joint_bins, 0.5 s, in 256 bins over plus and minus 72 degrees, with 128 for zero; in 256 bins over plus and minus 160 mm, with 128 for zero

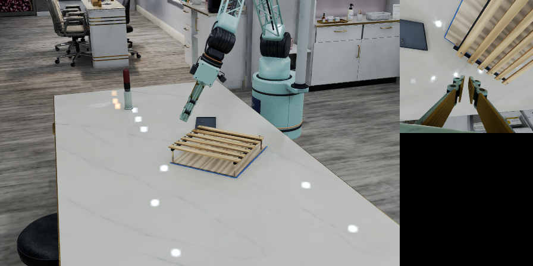R joints -49 37 104 -44 33 -77, 679 549 130, 44 -7 -89, 29 96 7, 14. Torso joints 7. Base. Camera 1115 2313 786, -25 -89 -38, -96 28 -1

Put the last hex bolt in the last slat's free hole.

118 126 158 62 138 204 20 128 128 128 128
